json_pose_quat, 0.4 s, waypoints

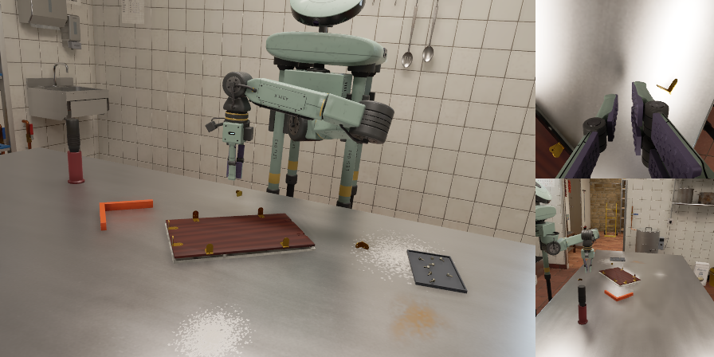R 541 -127 88, 1 0 -100, -99 -16 -1, 13. Base. Camera 1533 310 403, -91 -30 -29, -34 94 8
{"arm": {"position": [0.541, -0.127, 0.088], "rotation": [0.002, -0.761, 0.649, -0.004], "gripper": 0.013}, "base": [0.000, 0.000, 0.000]}

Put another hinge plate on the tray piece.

{"arm": {"position": [0.496, -0.129, 0.074], "rotation": [0.000, -0.649, 0.761, -0.002]}, "base": [0.000, -0.001, 0.000]}
